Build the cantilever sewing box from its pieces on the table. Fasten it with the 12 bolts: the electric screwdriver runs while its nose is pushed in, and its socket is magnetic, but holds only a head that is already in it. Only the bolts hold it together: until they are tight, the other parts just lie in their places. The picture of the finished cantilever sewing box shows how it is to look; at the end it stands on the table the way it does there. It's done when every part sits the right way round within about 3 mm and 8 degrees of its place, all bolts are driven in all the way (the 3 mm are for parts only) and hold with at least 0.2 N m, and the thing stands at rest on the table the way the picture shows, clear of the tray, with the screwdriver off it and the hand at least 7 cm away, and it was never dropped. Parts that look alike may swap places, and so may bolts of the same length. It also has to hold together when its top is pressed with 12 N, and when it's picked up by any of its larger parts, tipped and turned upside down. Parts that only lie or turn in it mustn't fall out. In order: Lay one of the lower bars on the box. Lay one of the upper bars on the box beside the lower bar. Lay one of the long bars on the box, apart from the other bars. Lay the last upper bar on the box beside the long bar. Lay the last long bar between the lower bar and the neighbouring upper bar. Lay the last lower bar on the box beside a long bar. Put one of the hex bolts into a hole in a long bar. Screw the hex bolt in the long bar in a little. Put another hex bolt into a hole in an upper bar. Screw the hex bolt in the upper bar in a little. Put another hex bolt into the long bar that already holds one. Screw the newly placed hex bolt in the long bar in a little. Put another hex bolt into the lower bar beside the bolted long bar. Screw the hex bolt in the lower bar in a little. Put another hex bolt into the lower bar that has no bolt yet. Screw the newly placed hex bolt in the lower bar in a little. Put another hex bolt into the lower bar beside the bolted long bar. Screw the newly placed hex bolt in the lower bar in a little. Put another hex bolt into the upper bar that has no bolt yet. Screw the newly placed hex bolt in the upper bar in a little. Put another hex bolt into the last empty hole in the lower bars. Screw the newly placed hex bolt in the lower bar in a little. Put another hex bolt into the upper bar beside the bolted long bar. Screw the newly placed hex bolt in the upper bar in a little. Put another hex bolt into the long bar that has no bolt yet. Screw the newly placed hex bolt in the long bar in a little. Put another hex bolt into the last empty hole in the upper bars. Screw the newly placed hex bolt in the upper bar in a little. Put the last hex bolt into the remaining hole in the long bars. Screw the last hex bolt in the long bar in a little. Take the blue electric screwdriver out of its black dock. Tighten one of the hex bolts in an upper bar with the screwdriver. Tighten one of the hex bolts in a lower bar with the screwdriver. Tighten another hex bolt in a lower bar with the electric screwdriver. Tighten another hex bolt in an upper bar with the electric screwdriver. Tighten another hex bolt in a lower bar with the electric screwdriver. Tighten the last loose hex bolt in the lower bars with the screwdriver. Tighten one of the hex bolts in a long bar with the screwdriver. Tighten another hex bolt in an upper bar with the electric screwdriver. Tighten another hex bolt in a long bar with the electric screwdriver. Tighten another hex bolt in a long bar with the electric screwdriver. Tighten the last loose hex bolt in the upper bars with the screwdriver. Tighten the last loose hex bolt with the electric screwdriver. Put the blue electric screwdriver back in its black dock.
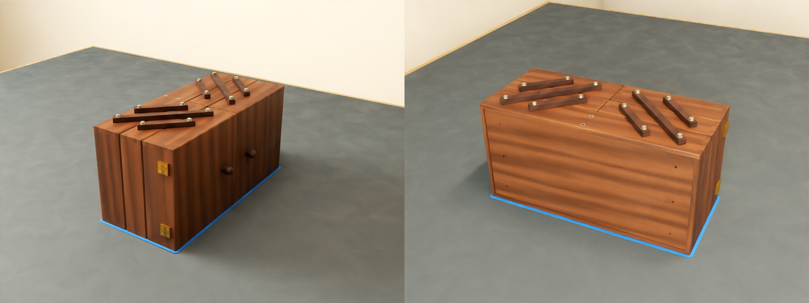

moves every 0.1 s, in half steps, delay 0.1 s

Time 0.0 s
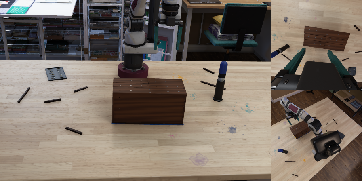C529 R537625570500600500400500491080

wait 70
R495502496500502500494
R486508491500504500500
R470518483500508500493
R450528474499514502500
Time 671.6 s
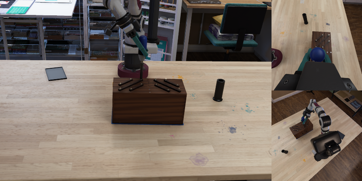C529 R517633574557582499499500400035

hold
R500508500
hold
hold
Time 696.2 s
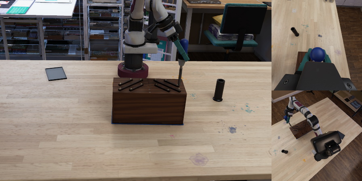C529 R556628553557582499498500400035

R500512500
R500508500
R500504500
R500504500
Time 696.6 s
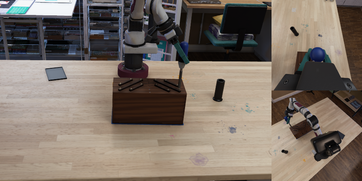C529 R556630553557582499498500400035

R500504500
R499504502
R499502502
R500502500
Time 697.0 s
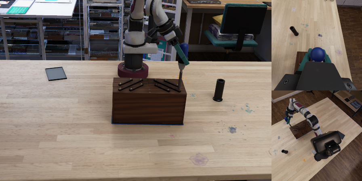C529 R556631553557582499498500400035

R500504500
R500506500
R500508500
R500510500
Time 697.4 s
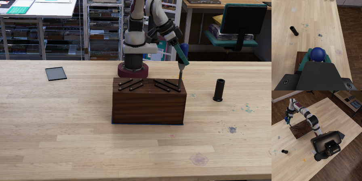C529 R556632553557582499498500400035

hold
R500508500
R500508500
hold
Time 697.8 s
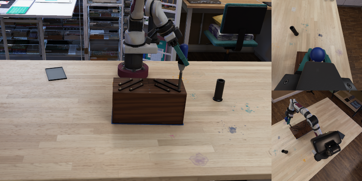C529 R556632553557582499498500400035

hold
R501508498
hold
hold
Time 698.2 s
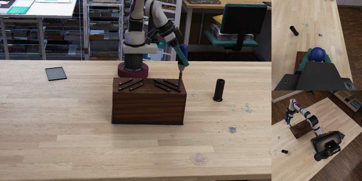C529 R556633553557582499498500400035

R500506500500500500500
hold
hold
R500508500
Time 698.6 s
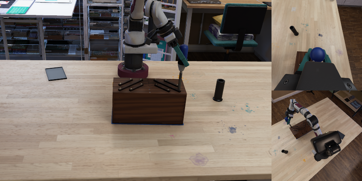C529 R556633553557582499499500400035

hold
hold
hold
R501508498
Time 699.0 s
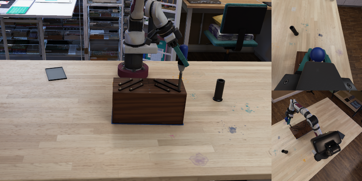C529 R556633553558582499499500400035

hold
R500508500
hold
R500508500
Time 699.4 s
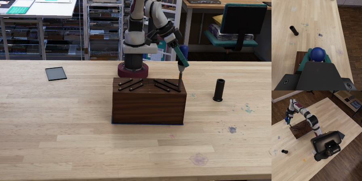C529 R556633553558582499499500400035

hold
hold
hold
R501508498
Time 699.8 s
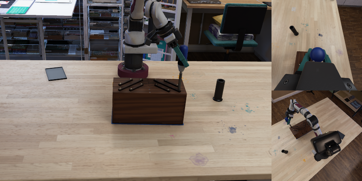C529 R556634553558582499499500400035

hold
R500508500
hold
hold
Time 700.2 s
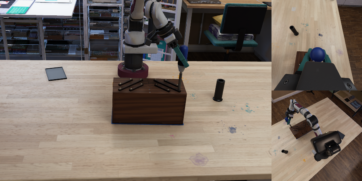C529 R556634553558582499499500400035

hold
hold
hold
hold
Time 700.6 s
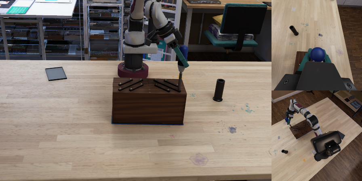C529 R556634553558582499499500400035

hold
hold
hold
hold
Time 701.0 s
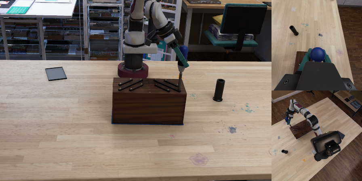C529 R556634553557582499499500400035

hold
hold
hold
hold
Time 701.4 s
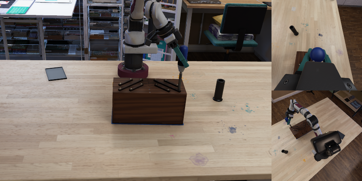C529 R556634553558582499499500400035

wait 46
R500504500
R500500500
R500496500
R502492501
R504486501
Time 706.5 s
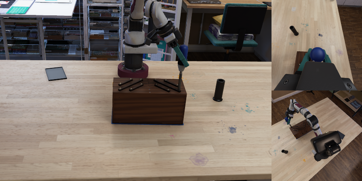C529 R556633553557582499499500400035

R514478507
R529474513500500500500
R551474523
R571474534501498503500
